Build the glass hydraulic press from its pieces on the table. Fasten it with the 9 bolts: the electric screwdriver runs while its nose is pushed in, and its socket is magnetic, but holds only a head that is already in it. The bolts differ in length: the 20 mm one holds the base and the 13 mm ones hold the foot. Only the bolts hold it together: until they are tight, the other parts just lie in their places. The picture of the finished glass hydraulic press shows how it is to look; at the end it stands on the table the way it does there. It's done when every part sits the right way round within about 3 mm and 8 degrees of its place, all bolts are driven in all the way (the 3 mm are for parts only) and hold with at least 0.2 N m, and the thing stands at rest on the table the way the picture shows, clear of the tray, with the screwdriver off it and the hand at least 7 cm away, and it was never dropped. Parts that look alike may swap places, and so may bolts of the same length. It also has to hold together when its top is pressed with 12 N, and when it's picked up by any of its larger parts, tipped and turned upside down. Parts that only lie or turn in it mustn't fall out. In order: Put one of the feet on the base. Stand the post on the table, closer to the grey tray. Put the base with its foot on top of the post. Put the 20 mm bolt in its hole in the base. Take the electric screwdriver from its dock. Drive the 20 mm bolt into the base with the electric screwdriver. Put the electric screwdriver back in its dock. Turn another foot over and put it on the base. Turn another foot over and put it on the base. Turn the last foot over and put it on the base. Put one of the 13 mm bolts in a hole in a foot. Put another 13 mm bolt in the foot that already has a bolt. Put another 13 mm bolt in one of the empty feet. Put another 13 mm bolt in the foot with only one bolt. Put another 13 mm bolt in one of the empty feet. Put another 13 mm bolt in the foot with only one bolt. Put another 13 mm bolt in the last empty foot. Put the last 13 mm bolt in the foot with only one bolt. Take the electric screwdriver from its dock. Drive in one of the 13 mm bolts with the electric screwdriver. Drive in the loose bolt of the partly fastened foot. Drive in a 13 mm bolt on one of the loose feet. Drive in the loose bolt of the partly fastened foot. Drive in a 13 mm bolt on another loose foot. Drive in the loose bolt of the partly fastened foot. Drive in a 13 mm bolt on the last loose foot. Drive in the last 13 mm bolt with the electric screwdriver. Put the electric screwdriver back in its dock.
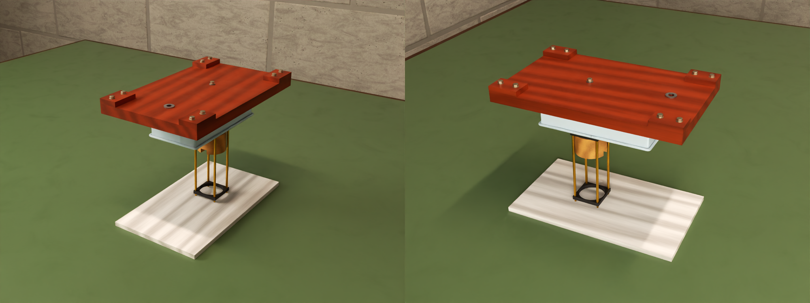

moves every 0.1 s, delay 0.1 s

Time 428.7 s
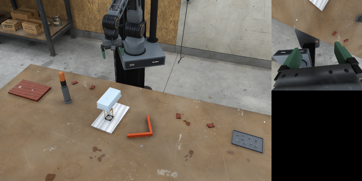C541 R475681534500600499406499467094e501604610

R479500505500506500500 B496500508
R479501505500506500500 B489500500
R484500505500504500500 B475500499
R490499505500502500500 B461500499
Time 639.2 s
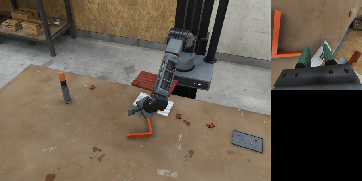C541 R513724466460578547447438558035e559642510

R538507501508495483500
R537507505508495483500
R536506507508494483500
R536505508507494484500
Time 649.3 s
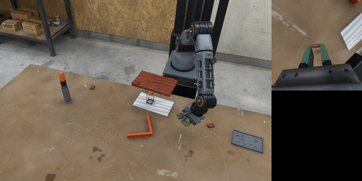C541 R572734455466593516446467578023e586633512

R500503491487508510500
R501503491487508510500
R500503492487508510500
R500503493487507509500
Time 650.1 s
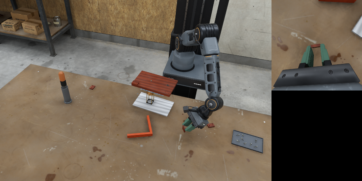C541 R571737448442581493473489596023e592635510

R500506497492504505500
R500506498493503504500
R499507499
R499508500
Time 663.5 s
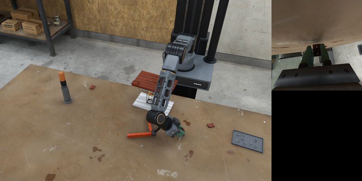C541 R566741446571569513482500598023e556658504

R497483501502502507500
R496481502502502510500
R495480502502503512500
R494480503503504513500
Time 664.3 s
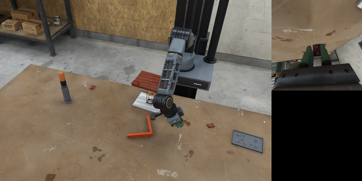C541 R562725448549587512492490599023e562639511

R493477509503505518500
R492477510503505518500
R492477510503505518500
R492477511502505519500
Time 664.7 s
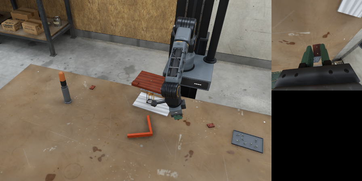C541 R559716452525596513503485599023e567629517

R493477513502505519500
R493478514502505518500
R493479515502506518500
R493480516502506518500
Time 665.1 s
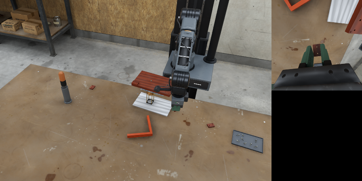C541 R556706457500599515515485598023e573621525

R493481516502505518500
R493483517502505518500
R493485519502505518500
R494488520502505518500
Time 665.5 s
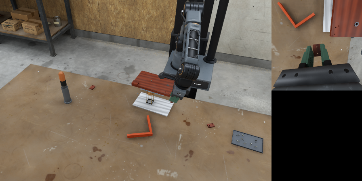C541 R553698464475595518527488596023e577616531

R494490520502505518500
R495492520502505517500
R495494520501505515500
R495497519501504514500
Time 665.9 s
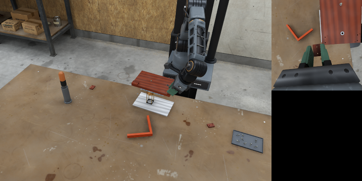C541 R550693473453585523536494593023e581612536

R496500517502503513500
R497504514502503510500
R497507511501503507500
R498511506500502504500
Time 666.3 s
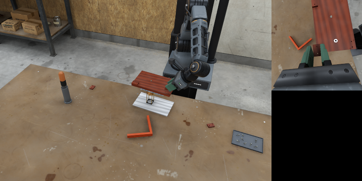C541 R548693480439575528541500591023e582611538

R499513502
R500512500
R500509500
hold
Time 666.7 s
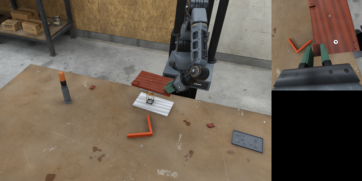C541 R548698482437572529543501590023e582613536

hold
R500500500
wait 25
R500501500
R500504500
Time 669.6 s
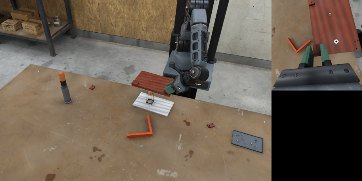C541 R548699482437572529543501590023e582613535

R500505500
R500505500
R500504500
hold
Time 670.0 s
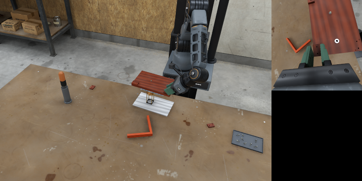C541 R548701482437572529543501590023e582613534

hold
R500500500
hold
R500500500500500500515
R500500500500500500511
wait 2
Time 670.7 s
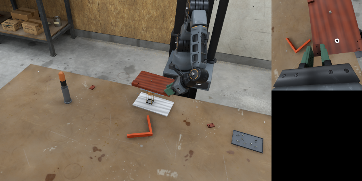C541 R548702482437572529543501590024e582614534

hold
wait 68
R500497500
R500494500
R500489500
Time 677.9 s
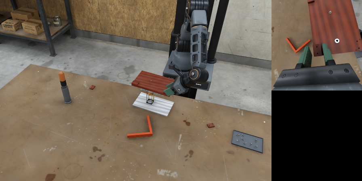C541 R548701482437572529543501590034e582613534

R501486499
R509490496500498500500
R517496492500496500505
R525504488500493501500
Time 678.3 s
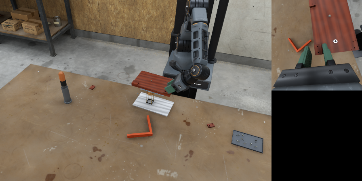C541 R549697481437573528542502591034e583612537

R529510485501492501500
R532516484501490500500
R534521484500489500500
R535524484500488500497
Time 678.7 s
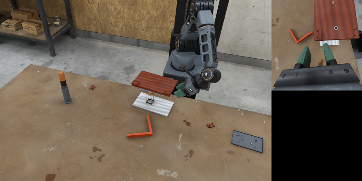C541 R561700475434572521531501595039e588615533

R537526484500488500500
R538527485500488500500
R538526487500488499507
R539527489500487499500
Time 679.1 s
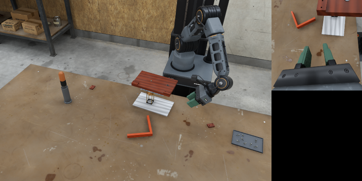C541 R577711468430571509514501599036e596620526

R540528491500487499500
R538528493501488500500
R535527494501489500500
R532526495500490499500
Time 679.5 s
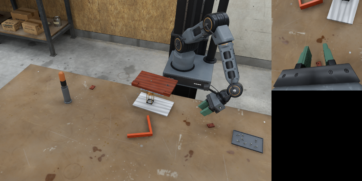C541 R594723464430572497496500600036e606627521

R528524496499491499500
R523523497500492499500
R519522498500494500500
R511519499500497500500
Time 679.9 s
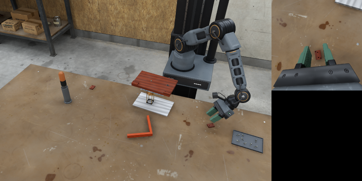C541 R605732462431572488484500599036e614634518

R504516500
R500513500
R500510500
hold
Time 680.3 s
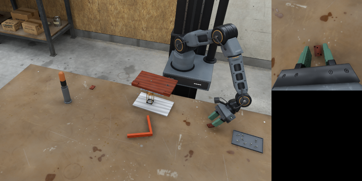C541 R609741462432572486480500598036e617639516

R499501500
hold
hold
R500500500
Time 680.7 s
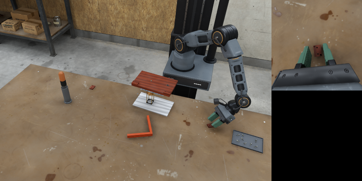C541 R609742462432572486480500598036e617640515

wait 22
R500502500
R500505500
R500507500
R500506500
hold
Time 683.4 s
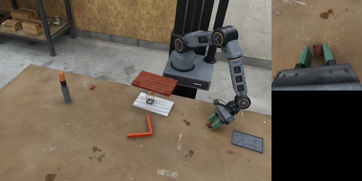C541 R609744462432572486480500598036e617641515

hold
R500500500500500500464
hold
hold
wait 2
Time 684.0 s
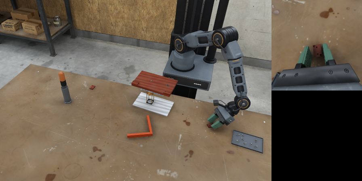C541 R609745462432572486480500598031e617642514

hold
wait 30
R500499500
R500497500
R500493500
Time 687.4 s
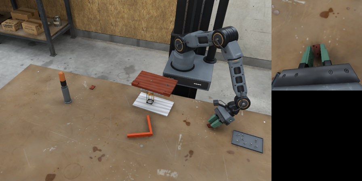C541 R609744462432572486480500598023e617642514

R500491500
R499490499501500498500
R498491498502501495500
R497492496503501492500
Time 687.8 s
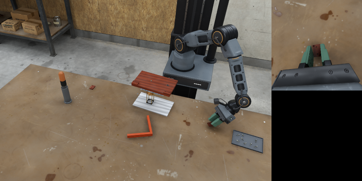C541 R609741462433573486480500598023e616639516

R496492495504501490500
R495493494505501488500
R495494493505501487500
R494495494505501486500
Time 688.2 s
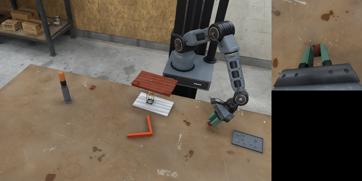C541 R607738460443582492481497598023e611635516

R494495495506501485500
R493495495506501484500
R492497495505501483500
R492498496505501483500
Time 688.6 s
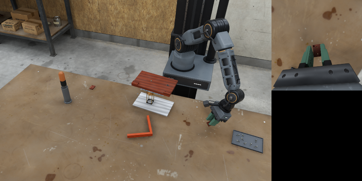C541 R605736457463593499481493598023e603631516

R491498496505501482500
R491498496505501482500
R491499498504501482500
R491500499504501482500
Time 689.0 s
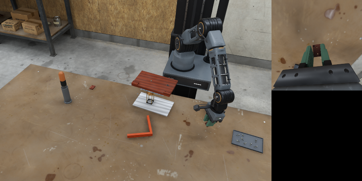C541 R601735456488599507480491598023e595630515

R491500500504501482500
R491500500503501482500
R491500501503501482500
R490501502503501481500
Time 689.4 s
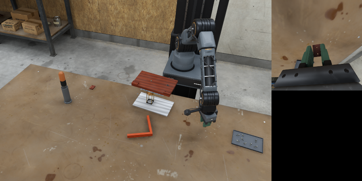C541 R597735455514598512479491597023e587630514

R491502503502501481500
R491502504501501482500
R492503504501501483500
R492504504501501484500
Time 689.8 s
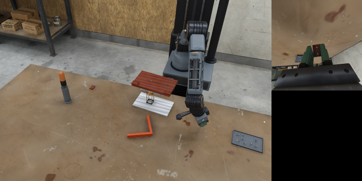C541 R593735457540590514479494598023e579633512

R492505505501501484500
R492505505501501485500
R493506504500501487500
R495506504500500489500
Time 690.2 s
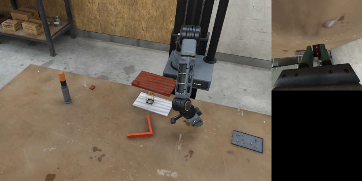C541 R590737459560578515479498598023e571638509

R496507504500500491500
R497507502500500495500
R499507501
R500506500
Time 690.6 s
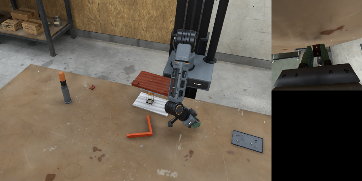C541 R588740460570570514479501598023e567642508

R500503500
hold
hold
hold
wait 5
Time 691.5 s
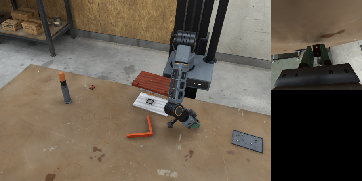C541 R588742460570570514479501598023e567643507

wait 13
R500502500
R500504500
R500504500
R500503500
R500502501
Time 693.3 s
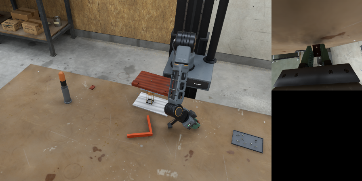C541 R588743460570570514479501598023e567644507

hold
hold
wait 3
R500501500500500500515
R500501500500500500513
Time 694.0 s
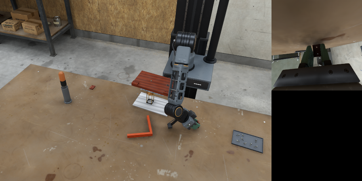C541 R588743460570570514479501598023e567644506

hold
hold
hold
hold
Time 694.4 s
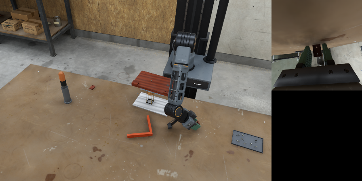C541 R588744460570570514479501598036e567644506

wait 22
R500500500500500502500
R501499500499500507500
R502499500497500512500
R502498500496500516500
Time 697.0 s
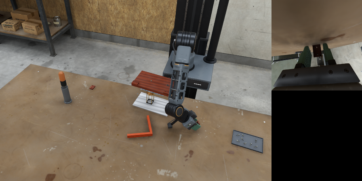C541 R588744460567573514479500598036e568643507

R502499501497500518500
R502499501497500519500
R502499501496500518500
R502499501496500518500
